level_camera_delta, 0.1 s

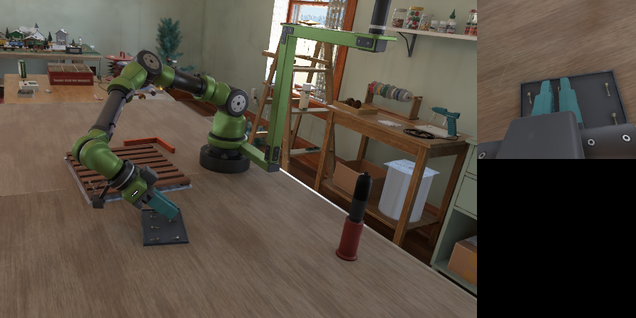R -112 440 784, 72 65 23, 30 0 -96, 12. Camera 476, 4 36 93, 99 -11 0

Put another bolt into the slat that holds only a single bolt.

R500500500500500500500
